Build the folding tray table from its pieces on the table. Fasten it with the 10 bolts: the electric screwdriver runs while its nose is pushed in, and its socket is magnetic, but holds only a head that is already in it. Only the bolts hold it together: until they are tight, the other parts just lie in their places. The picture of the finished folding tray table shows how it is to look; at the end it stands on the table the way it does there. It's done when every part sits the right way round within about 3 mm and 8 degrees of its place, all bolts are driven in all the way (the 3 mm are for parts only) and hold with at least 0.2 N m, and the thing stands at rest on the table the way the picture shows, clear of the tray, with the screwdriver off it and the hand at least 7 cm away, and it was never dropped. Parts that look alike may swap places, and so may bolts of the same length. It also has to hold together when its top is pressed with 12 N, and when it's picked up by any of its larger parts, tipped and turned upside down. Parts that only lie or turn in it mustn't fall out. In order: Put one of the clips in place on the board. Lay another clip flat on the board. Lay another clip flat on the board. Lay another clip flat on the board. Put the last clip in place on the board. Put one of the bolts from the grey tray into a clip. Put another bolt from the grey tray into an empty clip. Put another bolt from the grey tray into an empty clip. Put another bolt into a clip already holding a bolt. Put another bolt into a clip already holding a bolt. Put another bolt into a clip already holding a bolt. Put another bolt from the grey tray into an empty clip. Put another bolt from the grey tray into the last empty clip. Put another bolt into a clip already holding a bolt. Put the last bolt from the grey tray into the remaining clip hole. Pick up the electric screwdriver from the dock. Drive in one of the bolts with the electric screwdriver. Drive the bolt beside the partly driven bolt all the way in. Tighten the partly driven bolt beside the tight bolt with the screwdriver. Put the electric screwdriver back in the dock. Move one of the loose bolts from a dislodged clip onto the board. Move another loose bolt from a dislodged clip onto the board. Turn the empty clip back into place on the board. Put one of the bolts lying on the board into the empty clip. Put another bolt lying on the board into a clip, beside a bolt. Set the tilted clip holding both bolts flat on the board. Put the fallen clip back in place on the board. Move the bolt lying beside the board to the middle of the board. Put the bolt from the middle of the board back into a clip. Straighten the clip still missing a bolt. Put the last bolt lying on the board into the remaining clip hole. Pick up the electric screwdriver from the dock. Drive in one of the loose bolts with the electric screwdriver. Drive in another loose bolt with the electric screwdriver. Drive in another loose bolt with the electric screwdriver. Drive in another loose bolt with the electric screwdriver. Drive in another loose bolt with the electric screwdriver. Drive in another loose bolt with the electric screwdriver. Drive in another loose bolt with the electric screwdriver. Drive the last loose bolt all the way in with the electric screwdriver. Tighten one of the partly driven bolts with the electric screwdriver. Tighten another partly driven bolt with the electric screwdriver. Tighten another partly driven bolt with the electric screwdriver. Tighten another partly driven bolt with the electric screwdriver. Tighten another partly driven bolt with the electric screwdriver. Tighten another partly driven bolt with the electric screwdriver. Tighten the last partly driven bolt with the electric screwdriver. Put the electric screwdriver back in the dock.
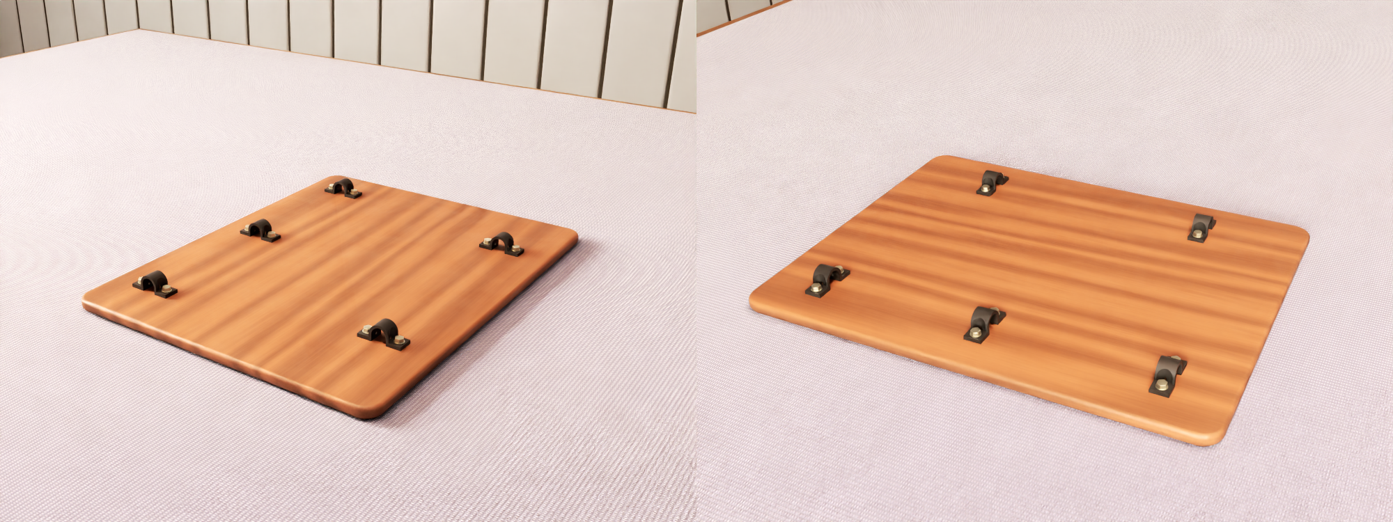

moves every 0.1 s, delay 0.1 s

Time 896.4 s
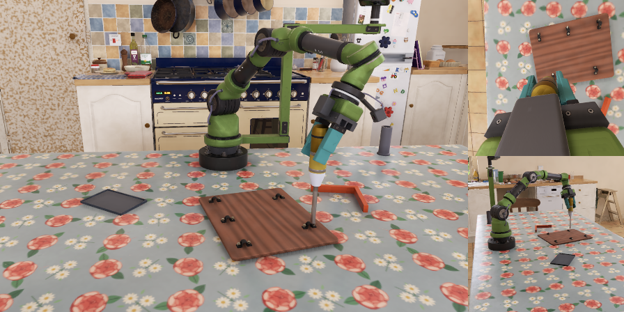C518 R539564439457589486470500595041e523507513

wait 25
R501499502
R506500508497500503500
R512501515494500506500
R515502519493500508500
R514502518494500507500
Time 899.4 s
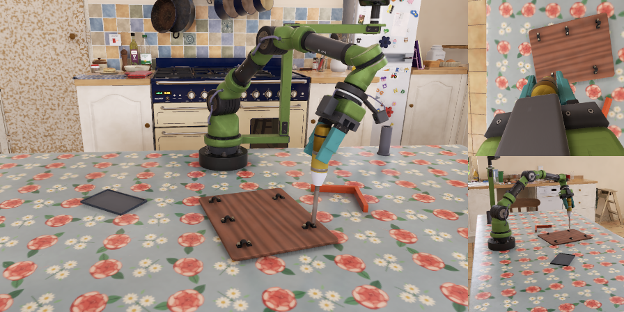C518 R542564442453586482470503595041e525505516

R510502513496500505500
R505502507498500503500
R502502503499500501500
R501502501
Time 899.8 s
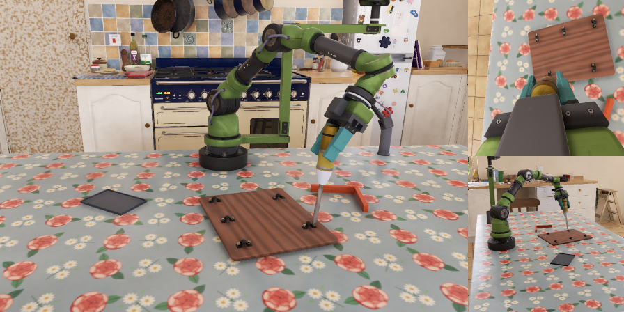C518 R546565448446581477469507595041e529504521

R500502500
R499502500
hold
R500502500
